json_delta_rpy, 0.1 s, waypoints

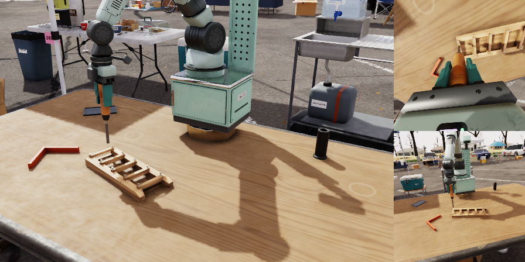R 381 -197 209, 5 -1 -100, 27 96 1, 34. Camera 1232 675 616, -78 -47 -40, -52 86 0

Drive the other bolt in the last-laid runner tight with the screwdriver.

{"arm": {"position": {"x": 0.9, "y": -0.1, "z": -1.2}, "rotation": {"roll": 0.4, "pitch": 1.7, "yaw": 0.0}, "grip": 0.00}}
